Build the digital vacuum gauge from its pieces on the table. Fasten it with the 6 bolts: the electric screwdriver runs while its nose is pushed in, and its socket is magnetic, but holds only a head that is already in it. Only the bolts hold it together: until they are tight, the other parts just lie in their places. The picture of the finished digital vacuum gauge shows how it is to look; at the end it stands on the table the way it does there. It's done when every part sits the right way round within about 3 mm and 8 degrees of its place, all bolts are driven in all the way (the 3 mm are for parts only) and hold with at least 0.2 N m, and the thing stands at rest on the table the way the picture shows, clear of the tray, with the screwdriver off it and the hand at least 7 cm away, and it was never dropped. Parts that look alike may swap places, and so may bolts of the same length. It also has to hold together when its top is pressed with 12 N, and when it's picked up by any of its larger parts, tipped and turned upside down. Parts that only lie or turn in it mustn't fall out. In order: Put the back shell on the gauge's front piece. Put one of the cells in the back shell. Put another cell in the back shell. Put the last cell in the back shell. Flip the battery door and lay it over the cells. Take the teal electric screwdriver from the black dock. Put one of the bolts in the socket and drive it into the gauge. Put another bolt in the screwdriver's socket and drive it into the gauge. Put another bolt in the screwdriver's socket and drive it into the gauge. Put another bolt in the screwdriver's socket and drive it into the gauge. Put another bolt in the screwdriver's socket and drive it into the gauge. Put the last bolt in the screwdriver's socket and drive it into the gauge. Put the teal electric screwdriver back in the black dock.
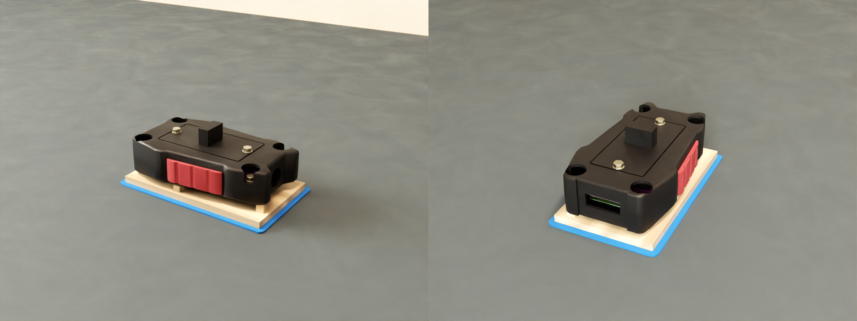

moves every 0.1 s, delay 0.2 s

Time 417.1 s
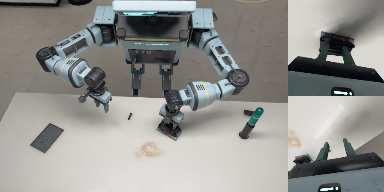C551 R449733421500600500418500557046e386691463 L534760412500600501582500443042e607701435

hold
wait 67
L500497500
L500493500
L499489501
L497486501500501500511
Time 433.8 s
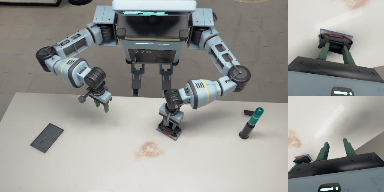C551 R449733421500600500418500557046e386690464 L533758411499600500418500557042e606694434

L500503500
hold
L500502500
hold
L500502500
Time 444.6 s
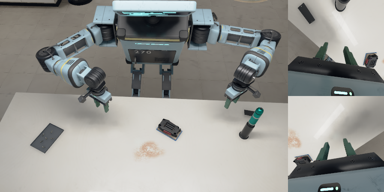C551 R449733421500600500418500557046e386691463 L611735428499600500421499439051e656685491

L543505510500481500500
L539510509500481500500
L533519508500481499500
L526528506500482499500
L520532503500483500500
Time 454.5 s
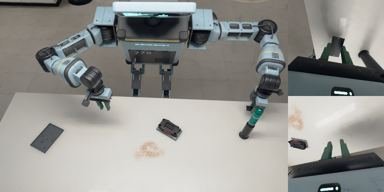C551 R454731420517598499403517519026e384693465 L645754435496600500479499402033e658685510

R514494495487467486500 L481454497501499513500
R514493495485468486500e496506506 L477459497501499514500
R514493495484469486500 L472468495502499514500
R514492495482470486500 L464478493502499513500
R514493496480470486500 L457487492501499513500
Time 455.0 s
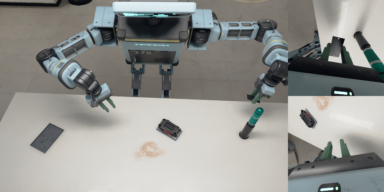C551 R461728417541591497416537461026e382697468 L637732434477597500481496402033e658684510

R513493496478472486500 L453492491501498514500
R512492496477473486500 L451494489501498514500
R513492495475474486500 L450495488501499514500
R514493495474475486500 L449496488501499514500
R513493495473477487500 L449495488501499514500
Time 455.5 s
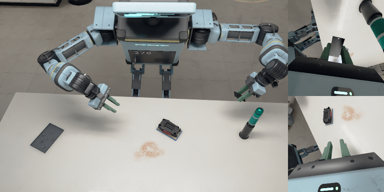C551 R468724414567574496466526410026e382703471 L613723429452587502485494401033e658685503

R512492496471479487500 L449495488501499514500
R513492496470480487500e504515504 L449495488502499514500e495501477
R513492496470481487500 L449494489502499514500
R513491495469483486500 L450493488501499514500
R513492495468485486500 L451493488501498514500
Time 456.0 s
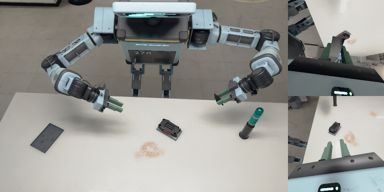C551 R476720412584553495508478403026e383712473 L585720423431572504488495401033e656687491

R512491495466487487500 L451492488501498514500e491504474
R512491495466489487500 L450493489502499513500
R512491496465491487500 L449493489502499513500
R511490496465493487500 L448493490501499514500
R510491496466495487500 L449493490501499514500
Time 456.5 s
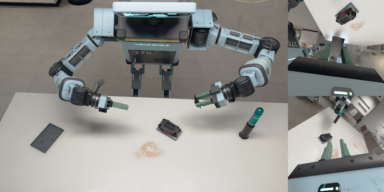C551 R482715409596528494519424437026e390725473 L558716418415553505492495400033e651689477

R509493496469496488500 L450493489501499514500e480513470
R507495496476498491500 L451494488501499514500
R505496498484499494500 L451495488502499513500e474530472
R503498499491499497500 L452495489502499513500
R501498500496500499500 L452495489501500514500e466540477
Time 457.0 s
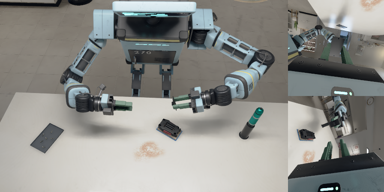C551 R487710406600504494503400491026e400738474 L531713412405530505494497400033e641696461

L455494489501500513500
L459496491502499512500e465535485
R500501500 L468496493501499509500
L478498495501499506500
L488499497500499504500
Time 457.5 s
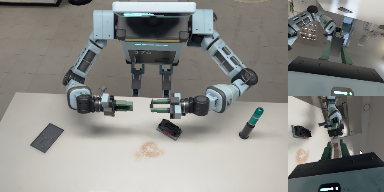C551 R488710406600501494501400500026e402739474 L508710407401509506494499400033e623715449

L495500499500500502500
hold
hold
hold
hold
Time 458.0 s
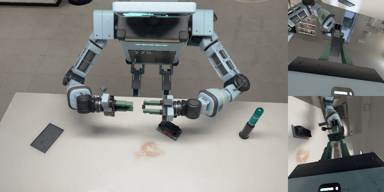C551 R488710406600501494501400500026e402739474 L500709406400500505495500400033e617720447

hold
R503500500
R507499500
R513499499
R518500498
R520501498e508500492
R520500499
R516500499
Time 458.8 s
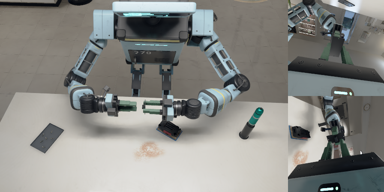C551 R493710406600501494501400500026e404740472 L500709406400500505495500400033e617720447

R511500499
R506500499
R503500500
hold
hold
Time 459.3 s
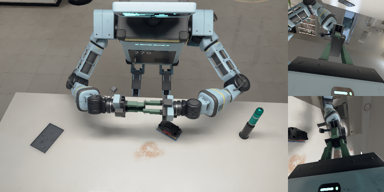C551 R501710405600501494501400500026e408740468 L500709406400500505495500400033e617720447

R500500500500500500474
hold
hold
hold
L500499500
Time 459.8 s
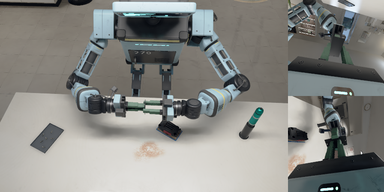C551 R501710405600501494501400500008e408740468 L500709406400500505495500400033e617720447

hold
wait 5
L500499500500500500517
hold
hold
L500501500
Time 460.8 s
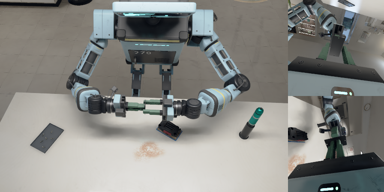C551 R501710405600501494501400500007e408740468 L500709406400500505495500400041e617720447

hold
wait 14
R499500500 L501500500
R497500500 L504500500
R495500501 L509501500
R493501501500500501500 L515501500
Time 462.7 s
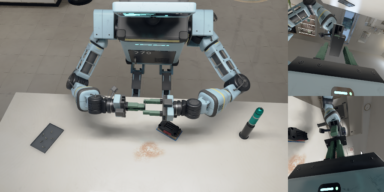C551 R501710405600501494501400500007e408740468 L500709406400500505495500400050e617720447

R493504501501500503500 L522500500501500499505
R498509502504500508500 L529499500505499496500
R506515503506501515500 L535499500511499492510e524487513
R515522503508501522500 L542499500517498487500
R523528503510502527500 L546499500522497483500
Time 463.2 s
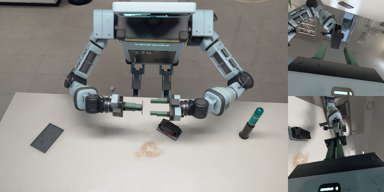C551 R498712406600506494506400497007e405738469 L509709405400503505495503400055e624719451

R527531503512504530500 L549498499525495481500
R528532504512505531500 L551498500527493480500e525458515
R527532504511506532500 L552498500527491479500
R526532504510508532500 L553497500526489478500
R526531503509509532500 L553497499526486478500
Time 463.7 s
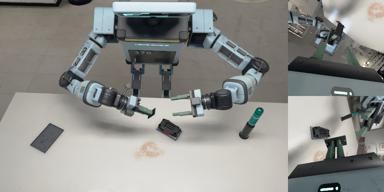C551 R510726407585553495551417477007e407723456 L534709405405531504510542410060e639701459

R526529503508510532500 L553497499525484479500
R526528503506510533500 L554498499523483479500e508478512
R525528503505510532500 L555498499521481478500
R522524503504510528500 L555496498520479478500
R518521503503509524500 L554497497519478479500
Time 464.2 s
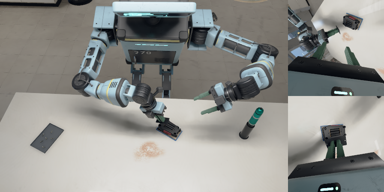C551 R524743409539592497582464455007e433709439 L563707405423564503552565444060e646687467

R513513502502506517500 L553496497516477479500
R508508502501503510500 L553496498514475479500
R503504501500501505500 L554495499513474479500e501487504
Re503502499 L555494499511473479500
L555494499509472479500e500489503
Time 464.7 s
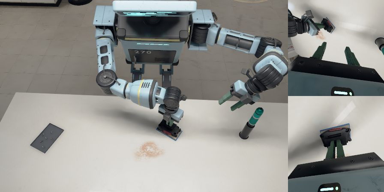C551 R533752410501600500582499443007e459702436 L593705403453588501588547494060e648680470

L554495499507472479500
L549491498504475481500
L542496499503478483500
L531496498501484488500
L519498498500491492500
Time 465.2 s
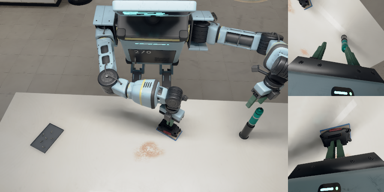C551 R533753410500600500582500443007e461702436 L621701403487599500588511546060e648675472

L509499499500496496500
L502500499
hold
hold
hold
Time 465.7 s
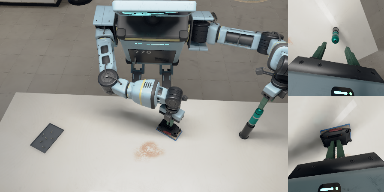C551 R533753410500600500582500443007e460702436 L631700403500600500580500560060e648674472

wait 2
R500502500
R500504501
R500506501
R500506500
R500506499
R500506500
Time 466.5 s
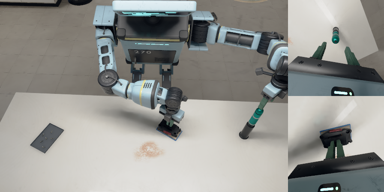C551 R533754410500600500582500443007e460702437 L631700402500600500580500560060e648674472

R499505501
R499505500
R500505500
R500504500
R500503500
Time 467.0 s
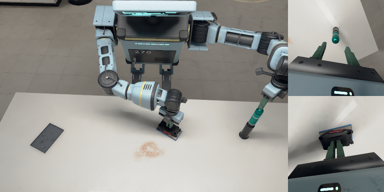C551 R533757410500600500582500443007e460704437 L631700402500600500580500560060e648674472

R500503500
hold
R500502500
R500500500
hold
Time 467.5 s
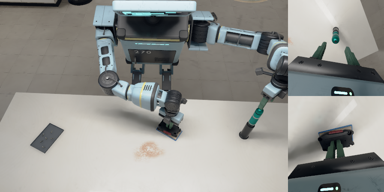C551 R533759410500600500582500443007e460705437 L631700402500600500580500560060e648674472

hold
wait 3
R500500500500500500515
hold
hold
hold
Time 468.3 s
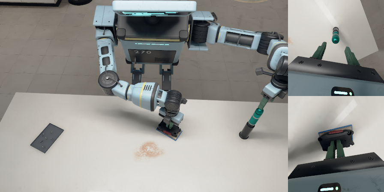C551 R533759410500600500582500443007e460705437 L631700402500600500580500560060e648674472

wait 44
L500501500
R500497500 L499506500
R500493500 L499511501
R497488500 L499517501
R492485499500500500488 L499522501
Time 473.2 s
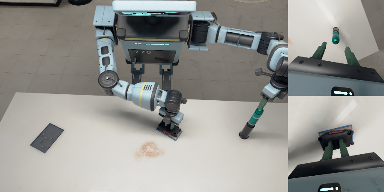C551 R533758410500600500582500443022e460704437 L630702402500600500580500560060e648675472

R482485497500499500500 L498526501
R472488495 L499529500
R462493494500498500500 L499529499
R454496493501497500500 L500528499
R450498493501497500500 L500525500
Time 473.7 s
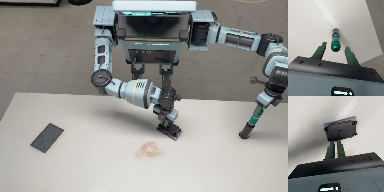C551 R523751409500600500583500444009e453701436 L630715403500600500580500560060e650679474

R450498494500498500500 L500522500
R451498495500498500500 L500517500
R452498495500497500500 L500511500
R451500494500497501500 L500505500
R450501494501497501500 L500501500500500500460
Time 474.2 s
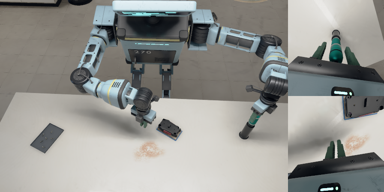C551 R497750406500600500585499448009e429701438 L630727403500600500580500560060e651683476

R449500494501497500500 L500500500500500500460
R448499494500497500500 L500500500500500500460
R449498494500498500500 L500500500500500500460
R450498494500498500500 L500500500500500500468
R451499494500497500500
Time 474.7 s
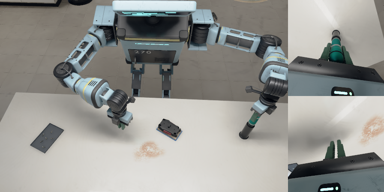C551 R470750403500600500588500453009e408700446 L630728403500600500580500560032e651683476

R451499495500497501500
R451498493500497501500
R451497492
R450497492500498500500
R450497493500497500500
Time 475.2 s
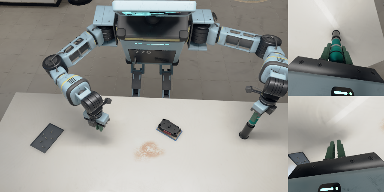C551 R446749401500600500590500457009e393698457 L630728403500600500580500560032e651683476

R450498494500497500500
R450499494500497500500
R450499494500497501500
R450498494500498501500
R451498494500498500500
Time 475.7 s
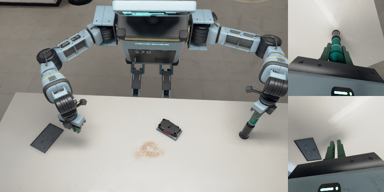C551 R416747397500600500593500462009e384696466 L630728403500600500580500560032e651683476

R451499494500497500500
R451499493500497501500
R451499494500498501500
R456500495500498500500
R463500496499498500500
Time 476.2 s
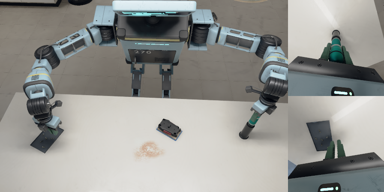C551 R389747394500600501594500467009e381694470 L630728403500600500580500560032e651683476

R474499497499498501500
R483499498
hold
R498500499
R500500500500500500500
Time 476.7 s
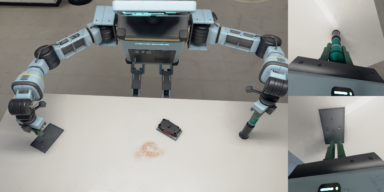C551 R374747393500600500595500469009e381693470 L630728403500600500580500560032e651683476

hold
R500500500
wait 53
L500499500
R500500501500504500500 L500496500
R500501502500508500500 L500491500
R501501503500516500500 L500482500
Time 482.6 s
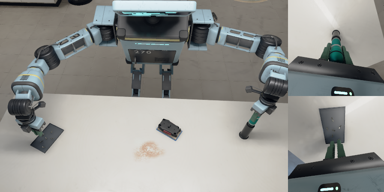C551 R374747392500600500595500470009e381693469 L630728403500600500580500560032e651683476

R501502504500524500500e496498505 L500473500e498490497
R501503506500530500500 L499466499
R502503508500534500500 L499462500
R503503508500536500500 L499461501
R502505509500537500500 L500461501
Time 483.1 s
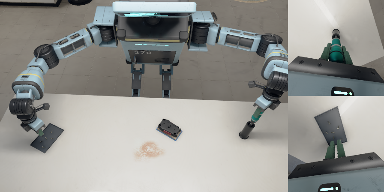C551 R374747394500600500583500444009e380693471 L630719402500600500580500560032e650680475

R502504508500536500500 L496464500500501500500
R502503508500536500500 L491468500
R502503507500537499500 L482477499500503499500
R501504508500537499500 L472486498500505500500e493488491
R501504508500536500500 L461494498500507500500e492487491
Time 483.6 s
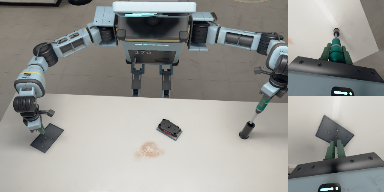C551 R376749399499600500524500403009e377694476 L628698403500600500581500559032e647674471

R502504507500536500500 L454498498500508500500
R502505508500537500500 L450502498500508500500
R502502507500537500500 L449501497500509500500e486490482
R502503508500537500500 L449502497500509500500e484486483
R503503507500536500500 L450501498500508501500
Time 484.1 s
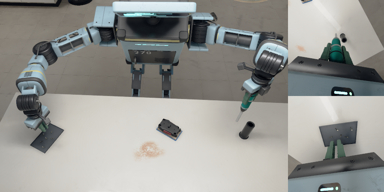C551 R377751403500600500457500410009e375695480 L607695402500600500587500548032e642670464

R502505508500536500500 L451502500500508501500
R502501507500537500500 L450499500500509500500e479491480
R502503507500537500500 L450501500500509500500
R502504507500536500500 L450502499500508500500
R502504507500533500500 L451503499500508500500
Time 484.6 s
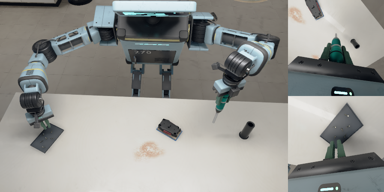C551 R378753407500600500410500457009e373695484 L580696401500600500594500534032e632664453

R502502506500529500500 L450500498500509500500e469493480
R502502504500521500500 L450500498500509501500
R501501503500513500500 L451501499500508500500
R500500501500507500500 L451501498500508500500e464494483
L450500498499509500500
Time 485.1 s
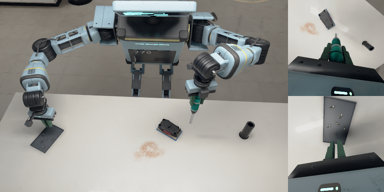C551 R379754410499600500400499509009e372696486 L556697401500600500598500519032e615661442

R500500500 L450500499499509500500
L451502499500508500500
L454502499500507501500
L460502499500507501500e465498494
L471501499500505500500
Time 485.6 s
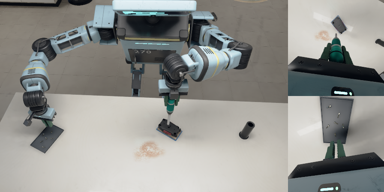C551 R380755411499600500402499518009e372695487 L526698400501600500600499503032e594659433

L482499499500503500500
L491498500
hold
hold
hold
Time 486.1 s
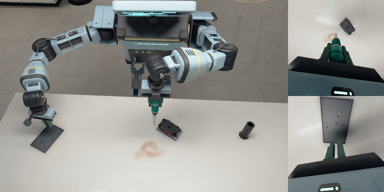C551 R379754411500600500402499518009e372696487 L512699400500600500600500495032e581659432

hold
hold
hold
hold
hold
hold
hold
hold
hold
L500499500
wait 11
R500501500
R500505500
R500510500500499500500
R499514500
R499516499500499499500
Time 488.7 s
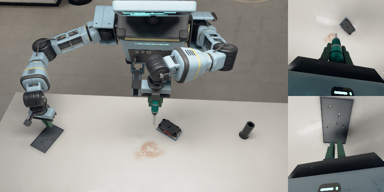C551 R380755410500600500402499518009e372696487 L512699400500600500600500495032e581659432

R500518499
R501516500
R500512501
R500507500
hold
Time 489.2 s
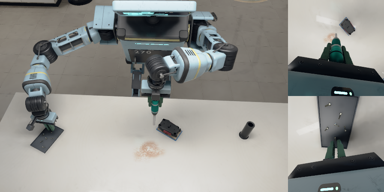C551 R379764410500600501401500516009e373699486 L512699400500600500600500495032e581659432

hold
hold
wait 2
R500502500
R500503500
R500503500
